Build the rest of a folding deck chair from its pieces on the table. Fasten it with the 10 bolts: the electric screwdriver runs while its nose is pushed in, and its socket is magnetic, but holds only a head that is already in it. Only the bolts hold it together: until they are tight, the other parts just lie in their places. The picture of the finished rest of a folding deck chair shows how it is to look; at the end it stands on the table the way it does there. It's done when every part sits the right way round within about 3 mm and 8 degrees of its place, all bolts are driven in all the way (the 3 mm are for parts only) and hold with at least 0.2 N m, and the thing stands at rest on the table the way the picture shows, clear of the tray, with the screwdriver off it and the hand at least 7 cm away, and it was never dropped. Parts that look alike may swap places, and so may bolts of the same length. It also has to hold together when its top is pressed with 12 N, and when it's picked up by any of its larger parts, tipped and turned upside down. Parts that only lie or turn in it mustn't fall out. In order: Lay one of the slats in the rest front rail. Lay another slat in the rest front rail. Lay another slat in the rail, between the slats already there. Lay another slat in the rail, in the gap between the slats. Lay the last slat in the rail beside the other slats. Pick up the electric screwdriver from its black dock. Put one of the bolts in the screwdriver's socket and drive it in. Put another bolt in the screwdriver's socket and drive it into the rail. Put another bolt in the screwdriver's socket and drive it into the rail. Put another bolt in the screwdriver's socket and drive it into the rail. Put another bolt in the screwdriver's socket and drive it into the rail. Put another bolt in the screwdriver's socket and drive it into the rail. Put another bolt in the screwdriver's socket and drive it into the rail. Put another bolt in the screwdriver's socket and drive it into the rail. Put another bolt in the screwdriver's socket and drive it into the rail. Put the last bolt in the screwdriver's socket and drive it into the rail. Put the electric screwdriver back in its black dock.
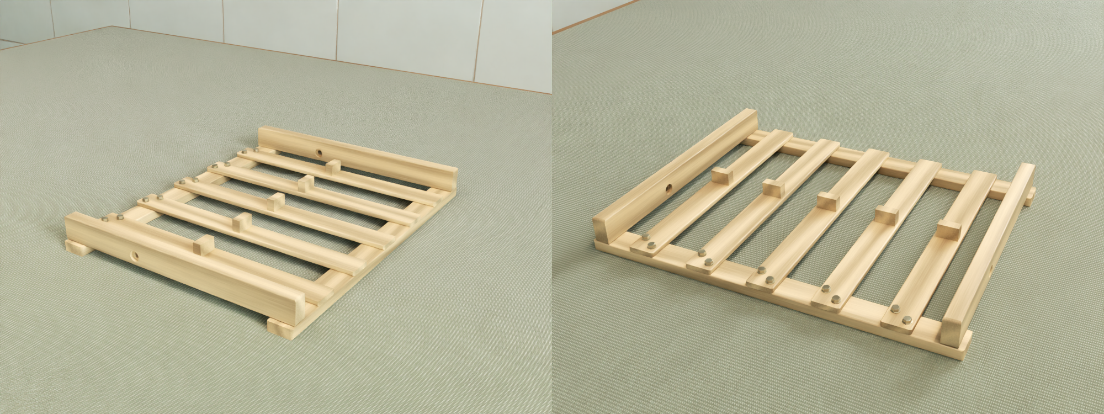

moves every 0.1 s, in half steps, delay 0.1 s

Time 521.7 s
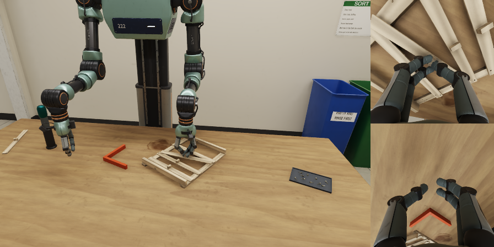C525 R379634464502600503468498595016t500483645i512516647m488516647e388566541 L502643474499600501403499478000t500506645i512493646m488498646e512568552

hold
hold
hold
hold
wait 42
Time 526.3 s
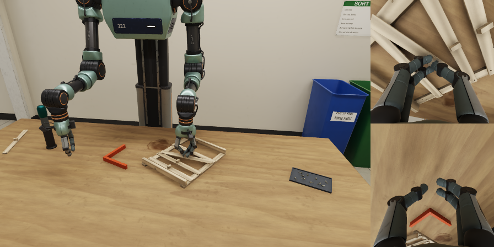C525 R379634464502600503468498595016t500483645i512516647m488516647e388566541 L502643474499600501403499478000t500506645i512493646m488498646e512568552

hold
hold
hold
hold
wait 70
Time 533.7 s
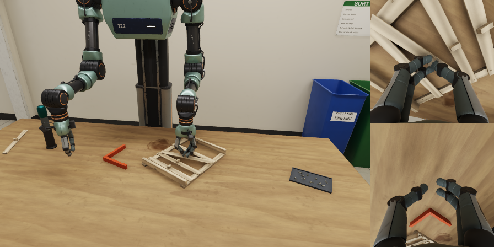C525 R379634464502600503468498595016t500483645i512516647m488516647e388566541 L502643474499600501403499478000t500506645i512493646m488498646e512568552

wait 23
L500498502
hold
L500498502
L502498502m500499500
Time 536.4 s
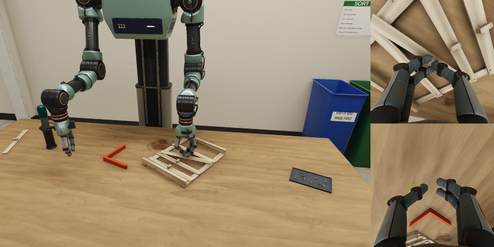C525 R379634464502600503468498595016t500483645i512516647m488516647e388566541 L502642475499600501403499478000t500506645i512491647m488499646e512568552

hold
L502498500
hold
hold
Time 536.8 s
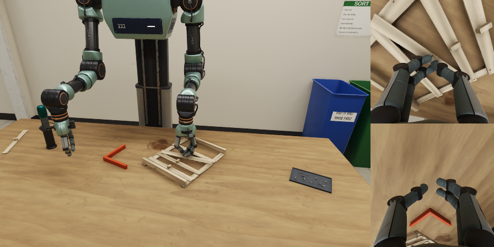C525 R379634464502600503468498595016t500483645i512516647m488516647e388566541 L502642475499600501403499478000t500506645i512491647m488499646e512568552

L500500502
L500498502
hold
hold
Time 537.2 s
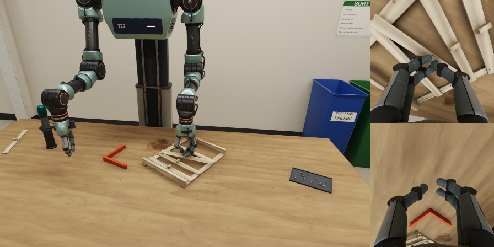C525 R379634464502600503468498595016t500483645i512516647m488516647e388566541 L502641475499600501403499478000t500506645i512491647m488499646e512568552

hold
hold
hold
hold
hold
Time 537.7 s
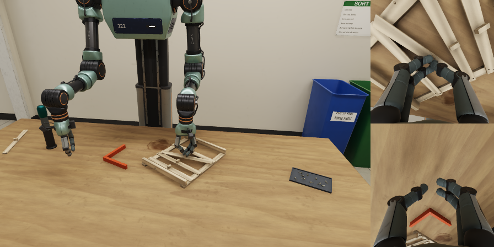C525 R379634464502600503468498595016t500483645i512516647m488516647e388566541 L502641474499600501403499478000t500505645i512493646m488498646e512568552

hold
hold
Lm500501500
Lm500499500
Lm500501500
hold
hold
hold
Lm500499500
hold
Lm500500501
hold
Lm500501500
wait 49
Lm500498500
Lm500499500
hold
hold
hold
hold
hold
hold
hold
hold
hold
hold
L500502500500502500500
L500500500
L500496502500508500500
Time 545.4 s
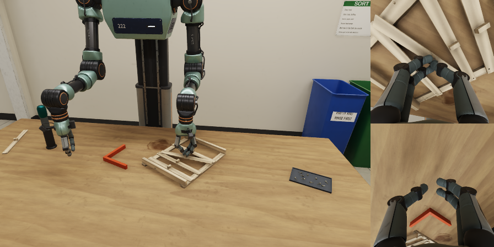C525 R379634464502600503468498595016t500483645i512516647m488516647e388566541 L502641474499600501402499478000t500505644i512493646m488498646e512568552

L500490502500516500500
L500486502500528500500
L500480500500536500500
L500480500500536500500
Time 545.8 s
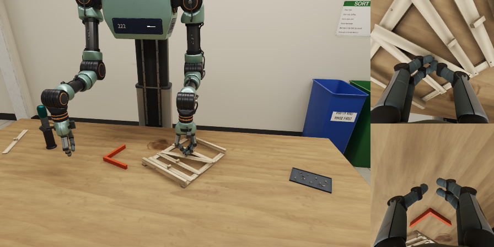C525 R379634464502600503468498595016t500483645i512516647m488516647e388566541 L502639474499600501400500493000t500505645i512493646m488498646e512568553

L500486500498526500500
L500492502500516500500
hold
hold
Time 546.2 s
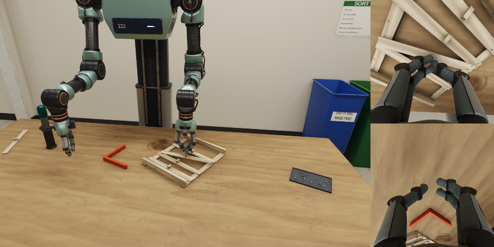C525 R379634464502600503468498595016t500483645i512516647m488516647e388566541 L502637474500600501400500509000t500505645i512494646m488498646e512568553

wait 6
Lm500499500
Lt500511505i500489504m500487504
Lt500532508i500477506m500466507
Lt500550506i500451505m500451506
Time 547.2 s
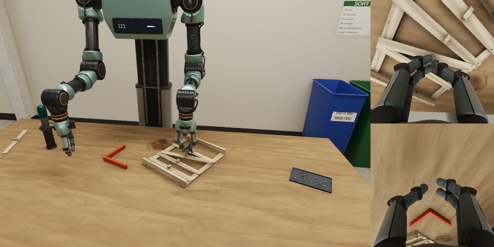C525 R379634464502600503468498595016t500483645i512516647m488516647e388566541 L502637474500600502400500509000t500507646i512492647m488495647e512568553

Lt500552498i500447499m500445498
Lt500538494i500462496m500465496
Lt500523494i500476494m500477494
Lt500512496i500488496m500487496
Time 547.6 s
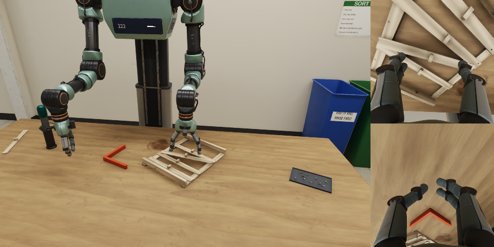C525 R379634464502600503468498595016t500483645i512516647m488516647e388566541 L502637474500600502400500509114t500567648i512436650m488436650e512568553

Lt500506497
hold
hold
Lt500494500i500504499m500505499
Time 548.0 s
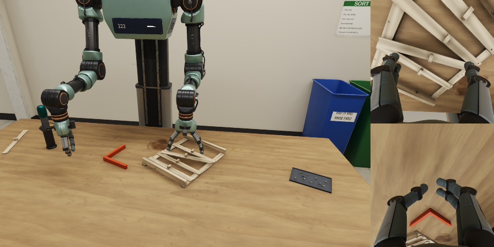C525 R379634464502600503468498595016t500483645i512516647m488516647e388566541 L502637474500600502400500509126t500575645i512427647m488426647e512568553

Li500504500
Lt500495500i500504499
Lt500498501i500501500m500501500
Lt500493502i500506501m500505502
Lt500487503i500510503m500510503
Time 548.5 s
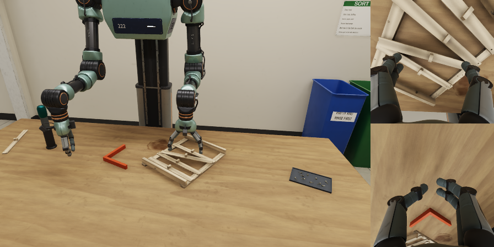C525 R379634464502600503468498595016t500483645i512516647m488516647e388566541 L502637474500600502400500509120t500569646i512432647m488432646e512568553

L502498502t500483503i500513503m500513503
L503498504t500478501i500517502m500517502
L503500504t500487500i500511501m500510501
L503502504498500500500t500487499i500511500m500511500
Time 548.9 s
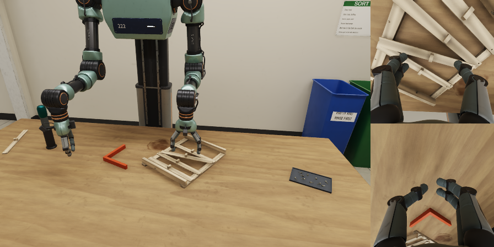C525 R379634464502600503468498595016t500483645i512516647m488516647e388566541 L502637474500600502400500509089t500551649i512445650m488445650e513568553

L503502504t500494499i500506499m500506499
Lt500489497i500510498m500510498
L500502502t500492497i500508498m500508498
L500502502t500485495i500514496m500514496
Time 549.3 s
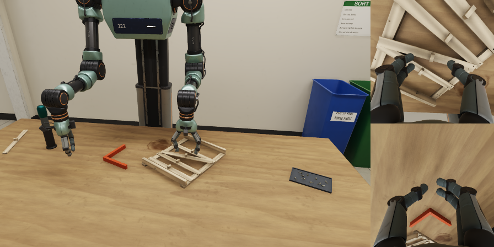C525 R379634464502600503468498595016t500483645i512516647m488516647e388566541 L503637475500600501400500509064t500538647i512457649m488456649e513568554

L500502502t500489496i500512497m500512497
L500502502t500489496i500512497m500512497
L500504502t500498498i500504498m500504499
L500504502t500497497i500504498m500504498
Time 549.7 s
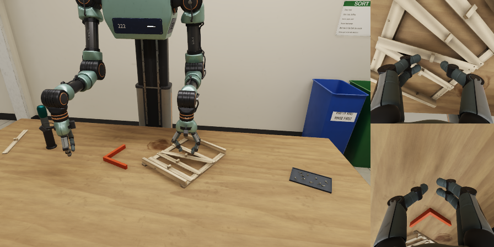C525 R379634464502600503468498595016t500483645i512516647m488516647e388566541 L503638475500600501400500509038t500525643i512470645m488469646e513568554

Lt500502499i500499499m500499499
L500502502t500498497i500502498m500502498
Lt500502499i500499499m500499499
L500502502t500498498i500502498m500502498
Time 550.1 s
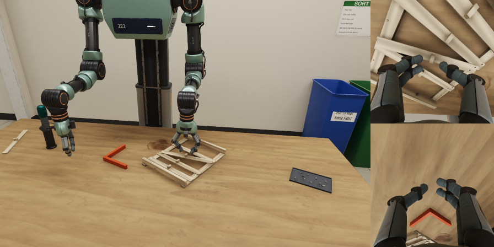C525 R379634464502600503468498595016t500483645i512516647m488516647e388566541 L503639475500600501400500509032t500522640i512474643m488473643e513568554

Lt500500499i500500499m500500499
L498500502i500500499
Lt500498498i500501499m500501499
Lm500502499
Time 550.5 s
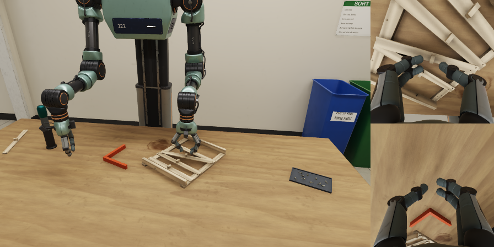C525 R379634464502600503468498595016t500483645i512516647m488516647e388566541 L503639475500600501400500509030t500522638i512475641m488475642e513568554

Lm500502499
Li500501499m500501499
hold
hold
Lt500500499
hold
hold
Li500500499
Lm500500499
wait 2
Lt500500499i500500499
Lm500500499
Lt500500499i500500499
